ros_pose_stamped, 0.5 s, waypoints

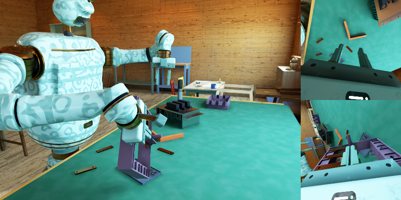R 528 -171 189, 0 76 -65, 23 -63 -74, 3. L 405 275 275, 0 -14 -99, 93 37 -5, 44. Base. Camera 798 -733 445, -40 88 -23, 91 41 -1
right_pose: {position: {x: 0.5281, y: -0.1708, z: 0.1895}, orientation: {x: -0.903, y: -0.105, z: -0.046, w: 0.415}}
right_gripper: {position: 0.0026}
left_pose: {position: {x: 0.4051, y: 0.2750, z: 0.2750}, orientation: {x: 0.558, y: 0.827, z: -0.057, w: 0.037}}
left_gripper: {position: 0.0443}
base: {forward: 0.0000, left: 0.0000, turn_left: 0.000}

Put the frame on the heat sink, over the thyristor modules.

right_pose: {position: {x: 0.4891, y: -0.1038, z: 0.2039}, orientation: {x: -0.794, y: -0.327, z: -0.190, w: 0.476}}
right_gripper: {position: 0.0000}
left_pose: {position: {x: 0.4227, y: 0.1565, z: 0.2843}, orientation: {x: 0.631, y: 0.771, z: -0.069, w: 0.057}}
base: {forward: 0.0001, left: -0.0002, turn_left: 0.000}
